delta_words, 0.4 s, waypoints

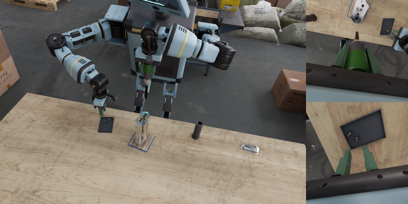R -210 926 911, 1 100 0, -13 0 -99, 28. L 23 619 863, 0 100 0, -98 0 21, 36. Base. Camera 1007, 5 67 74, 100 -8 0

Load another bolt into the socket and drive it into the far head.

R left 1 down 1 away 1 tipaway 0 open 3 L up 1 close 9 B500500500
